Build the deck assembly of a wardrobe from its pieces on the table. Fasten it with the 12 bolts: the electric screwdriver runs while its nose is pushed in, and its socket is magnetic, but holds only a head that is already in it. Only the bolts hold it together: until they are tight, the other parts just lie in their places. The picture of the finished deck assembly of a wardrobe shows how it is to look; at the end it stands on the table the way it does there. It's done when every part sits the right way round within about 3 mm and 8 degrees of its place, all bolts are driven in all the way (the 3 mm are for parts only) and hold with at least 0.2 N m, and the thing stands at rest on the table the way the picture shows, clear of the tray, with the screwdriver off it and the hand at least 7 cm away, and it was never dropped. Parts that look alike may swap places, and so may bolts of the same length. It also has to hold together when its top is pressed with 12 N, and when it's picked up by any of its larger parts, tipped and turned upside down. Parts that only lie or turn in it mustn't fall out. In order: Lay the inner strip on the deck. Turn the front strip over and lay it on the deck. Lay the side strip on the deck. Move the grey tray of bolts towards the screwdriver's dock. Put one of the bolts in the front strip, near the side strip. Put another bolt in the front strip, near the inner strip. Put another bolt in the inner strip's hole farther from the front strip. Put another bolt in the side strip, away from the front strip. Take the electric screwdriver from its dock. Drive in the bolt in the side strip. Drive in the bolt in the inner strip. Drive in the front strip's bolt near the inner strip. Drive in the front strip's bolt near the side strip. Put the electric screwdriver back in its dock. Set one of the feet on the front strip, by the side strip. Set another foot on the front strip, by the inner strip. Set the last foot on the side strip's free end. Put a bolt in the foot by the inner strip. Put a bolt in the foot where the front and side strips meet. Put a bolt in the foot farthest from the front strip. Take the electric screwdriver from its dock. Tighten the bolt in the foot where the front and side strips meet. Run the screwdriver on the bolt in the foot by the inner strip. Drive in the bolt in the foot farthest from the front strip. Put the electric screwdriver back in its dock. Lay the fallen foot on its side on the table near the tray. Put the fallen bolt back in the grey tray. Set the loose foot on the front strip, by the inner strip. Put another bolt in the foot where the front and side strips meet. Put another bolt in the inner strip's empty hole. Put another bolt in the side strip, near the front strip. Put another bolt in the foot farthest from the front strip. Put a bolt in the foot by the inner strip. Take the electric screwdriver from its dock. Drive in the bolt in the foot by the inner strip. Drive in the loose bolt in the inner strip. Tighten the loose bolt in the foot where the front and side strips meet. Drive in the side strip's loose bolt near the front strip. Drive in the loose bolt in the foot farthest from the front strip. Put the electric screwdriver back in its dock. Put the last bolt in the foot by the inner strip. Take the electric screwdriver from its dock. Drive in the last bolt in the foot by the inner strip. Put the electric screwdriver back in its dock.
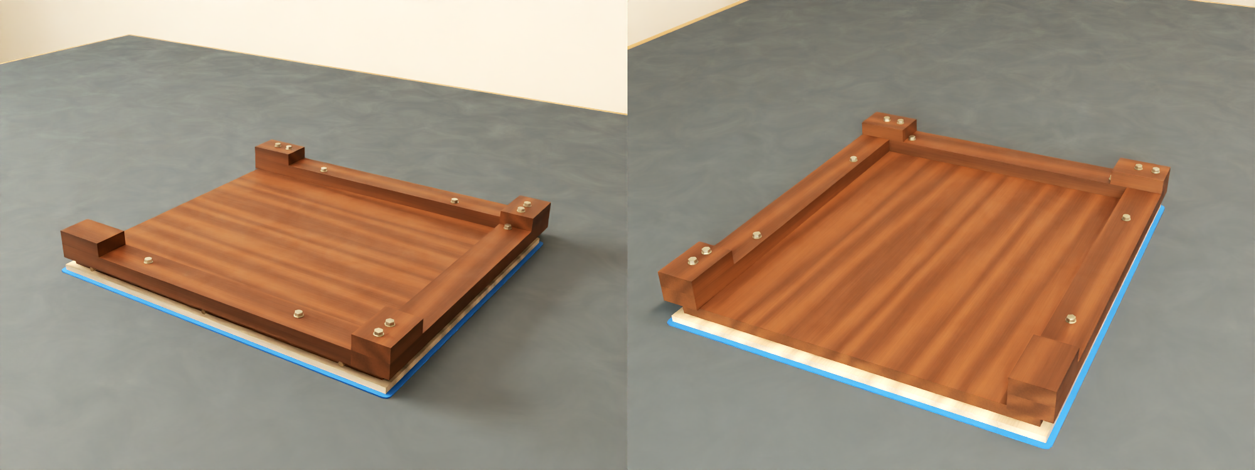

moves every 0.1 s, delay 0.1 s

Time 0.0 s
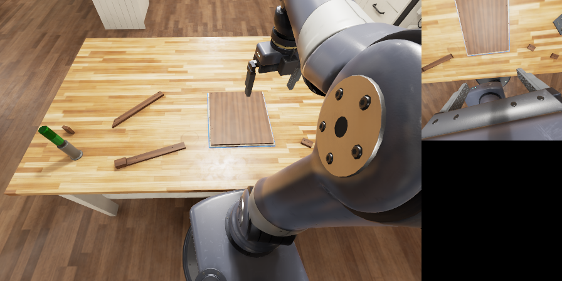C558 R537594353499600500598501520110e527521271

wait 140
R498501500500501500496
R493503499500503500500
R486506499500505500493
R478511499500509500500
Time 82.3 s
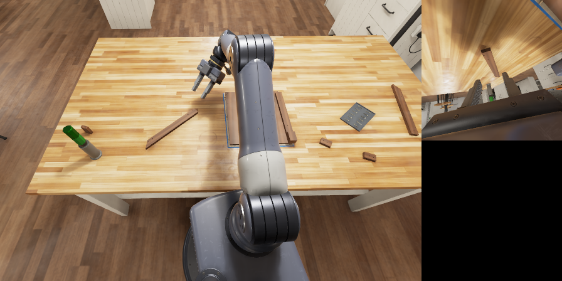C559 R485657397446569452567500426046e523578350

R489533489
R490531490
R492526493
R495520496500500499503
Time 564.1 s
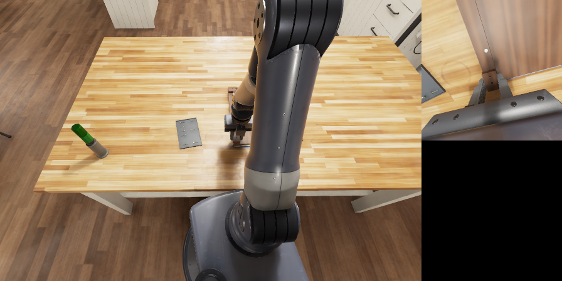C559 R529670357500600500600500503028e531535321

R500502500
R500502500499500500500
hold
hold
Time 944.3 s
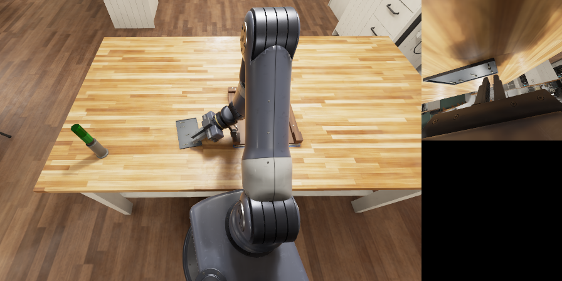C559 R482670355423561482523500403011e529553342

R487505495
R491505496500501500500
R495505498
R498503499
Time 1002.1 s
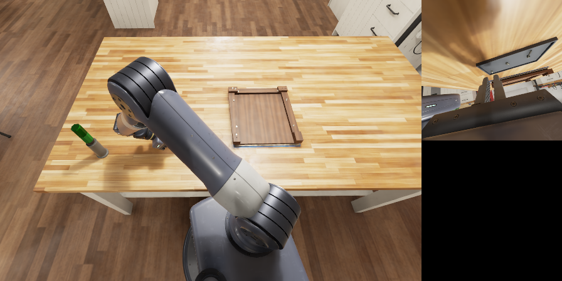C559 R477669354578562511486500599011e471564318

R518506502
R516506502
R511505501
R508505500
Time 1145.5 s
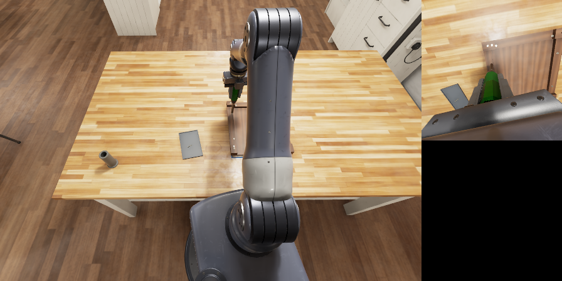C559 R532668407500600500599500515029e534558340

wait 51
R501499499
R500502499
R500506499
R500507499
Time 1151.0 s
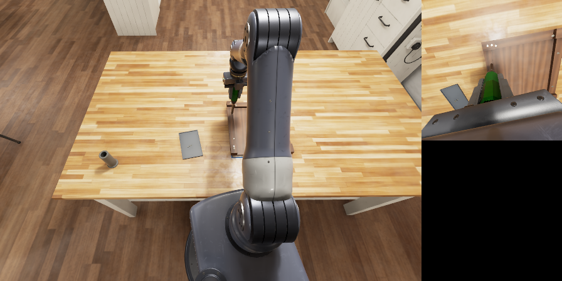C559 R532669407500600499599500515029e534558340

R500507500500499500500
R501508499
R501507499500500500500
hold
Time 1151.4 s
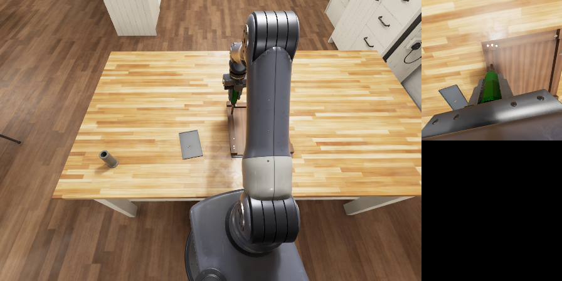C559 R532671407500600499599500516029e534560342

hold
hold
hold
hold
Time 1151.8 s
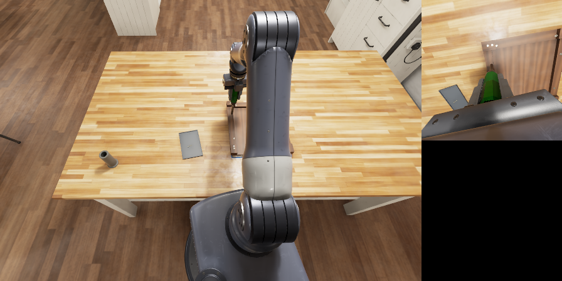C559 R532671407500600499599500516029e534560342

hold
hold
R500505499
hold
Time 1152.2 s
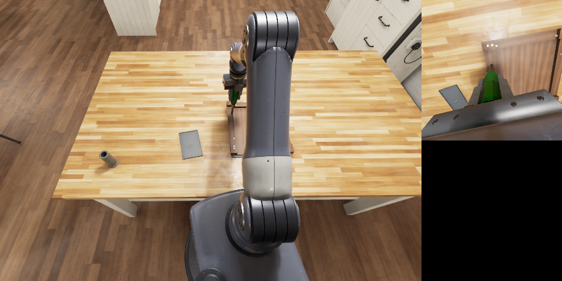C559 R532671407500600499599500516029e534560342

hold
R501505499
hold
hold
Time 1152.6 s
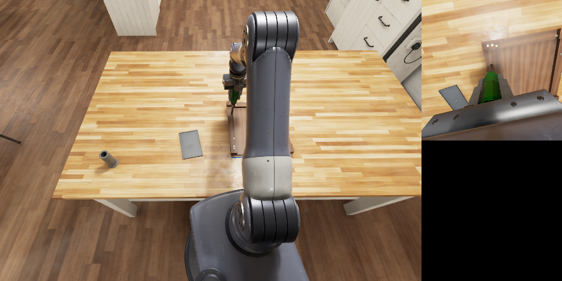C559 R532672407500600499599500516029e534560342

R500505499
hold
hold
R501506499
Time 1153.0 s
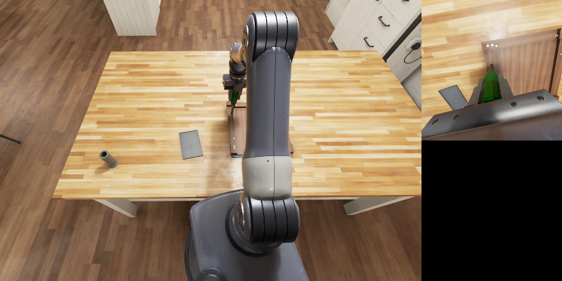C559 R532672407500600499599500516029e533560342

hold
R501505499
hold
hold
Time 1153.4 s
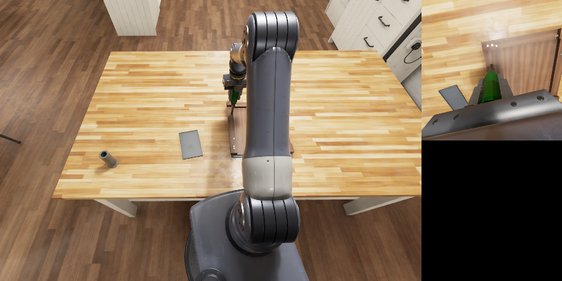C559 R532672407500600499599500516029e534560342

hold
R500505499
hold
hold
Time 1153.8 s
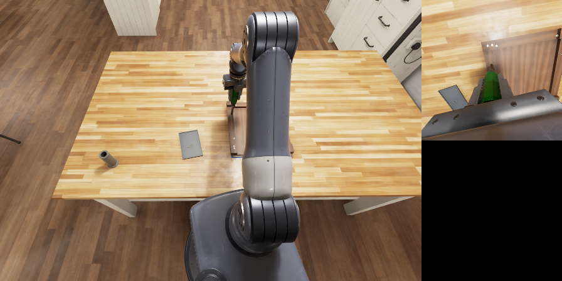C559 R532672407500600499599500516029e534560342

R501505499
hold
R501505499
hold
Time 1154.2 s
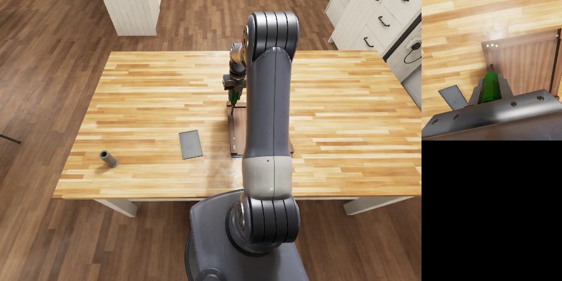C559 R532672407500600499599500516029e534560342

R500506499
hold
R500505499
hold
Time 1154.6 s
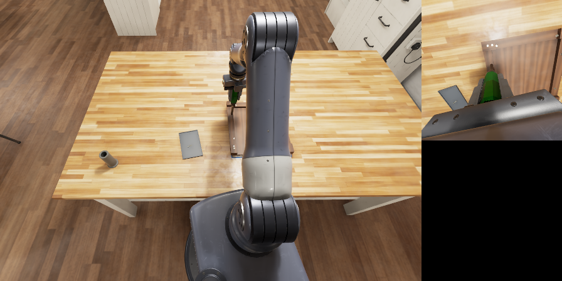C559 R532672407500600499599500516029e533560342

R501505499
hold
hold
hold
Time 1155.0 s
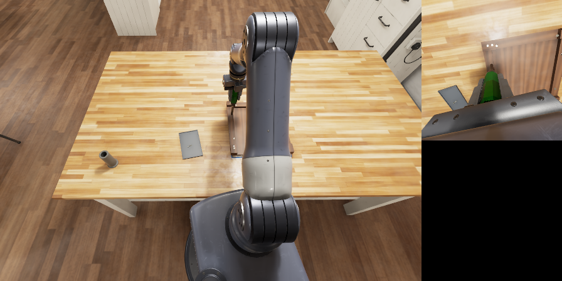C559 R532672407500600499599500516029e534560342

R500505499
hold
R500506499
hold
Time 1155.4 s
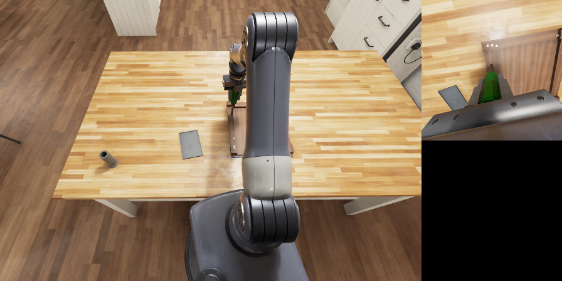C559 R532673407500600499599500516029e533560342

R501505499
hold
hold
hold
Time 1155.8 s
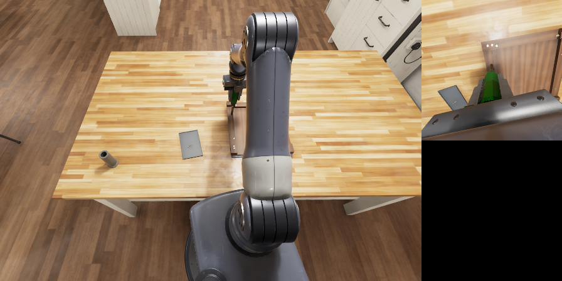C559 R532673407500600499599500516029e534561343

R500505499
hold
R501506499
hold
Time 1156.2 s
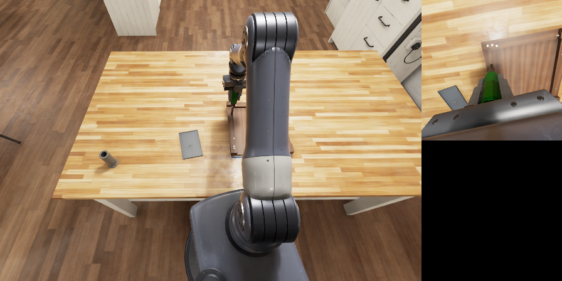C559 R532673407500600499599500516029e533561343

R501505499
hold
hold
hold
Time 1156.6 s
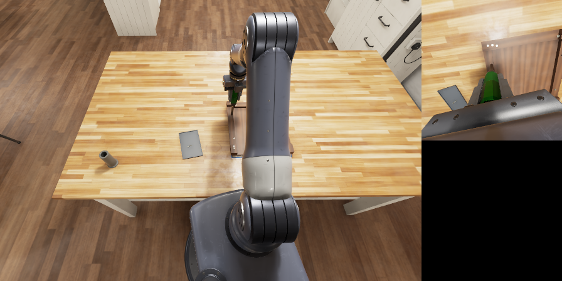C559 R532673407500600499599500517029e534561343

hold
hold
hold
hold
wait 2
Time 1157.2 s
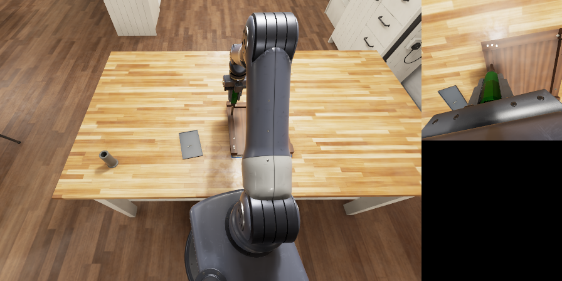C559 R532673407500600499599500516029e534561343

hold
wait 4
R500503498
R500500498
R500496499
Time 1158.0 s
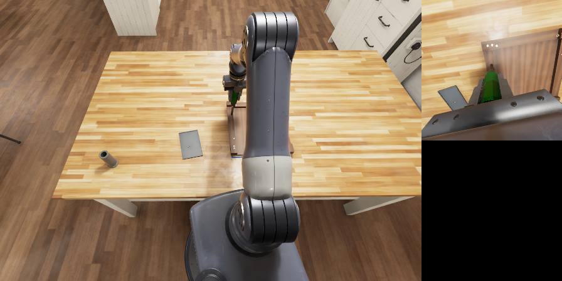C559 R532672407500600499599500516029e533560342

R500492499
R501487499
R501482499
R501482496
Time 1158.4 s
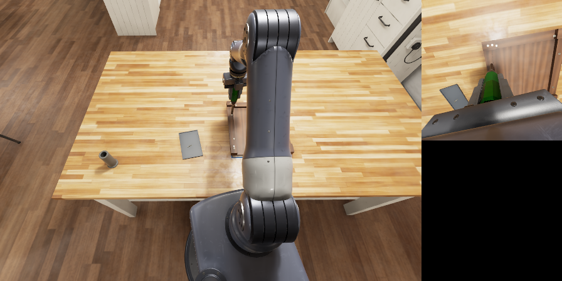C559 R532668407500600499599500516029e534558340

R501484492
R501486483
R501488474
R501492464
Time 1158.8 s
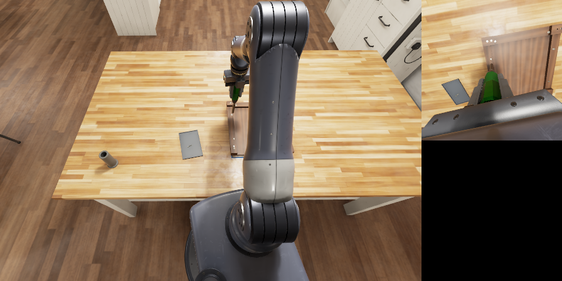C559 R532663402500600499599500516029e534553336

R501496458
R501497455
R501497454
R500496453
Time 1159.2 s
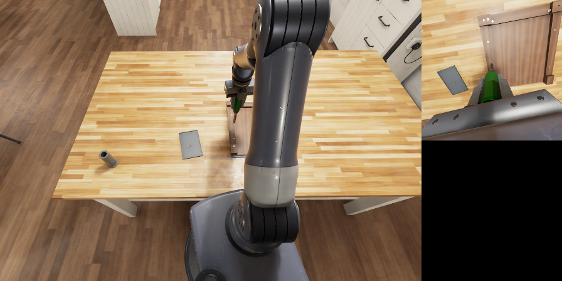C559 R532661384500600499599500516029e534544326

R498495454
R497497456
R498499458
R499502465
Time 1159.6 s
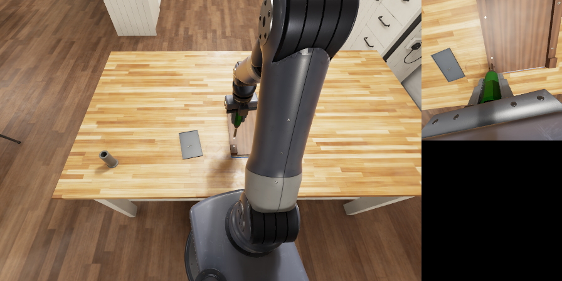C559 R532660365500600499599500516029e534536314

R500504474
R500507485
R500508494
R500507498
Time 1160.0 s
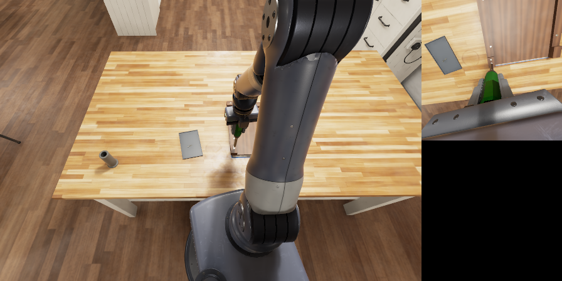C559 R531663355500600499599500515029e534533309

R501505500
hold
hold
R500499499
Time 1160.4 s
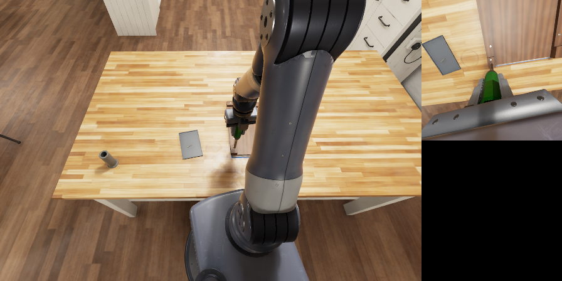C559 R531665355500600499599500515029e533534311

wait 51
R500501500
R500504500
R500506500
R500506499
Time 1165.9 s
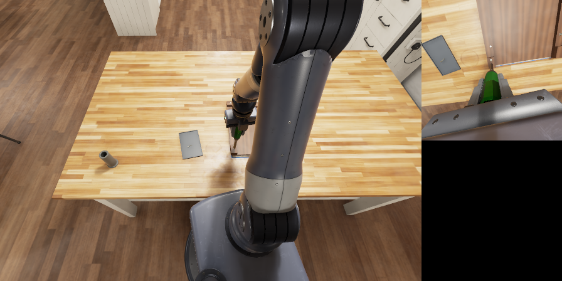C559 R531667355500600499599500515029e533535313

R500506499
R501506499
hold
hold
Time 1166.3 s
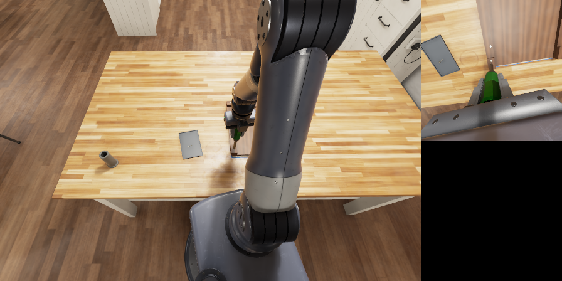C559 R531668355500600499599500516029e533536315

hold
hold
hold
R500504499
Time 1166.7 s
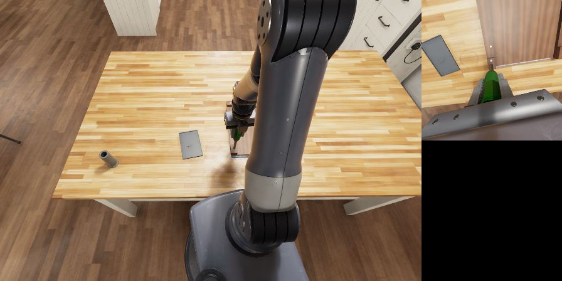C559 R531668355500600499599500516029e533536315

hold
hold
hold
hold
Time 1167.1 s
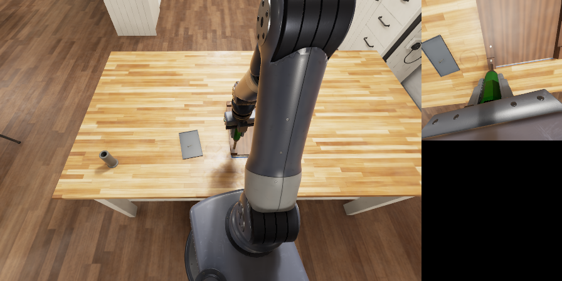C559 R531669355500600499599500515029e533536315

hold
R501504500
hold
hold
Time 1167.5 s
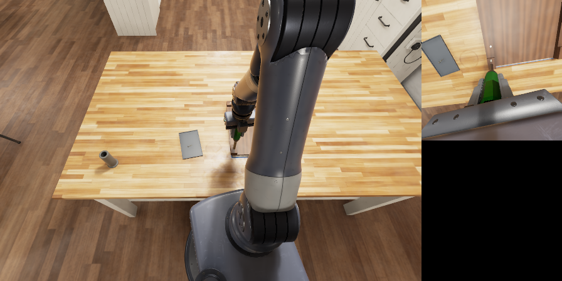C559 R531669355500600499599500516029e533536315

R500504499
hold
hold
hold
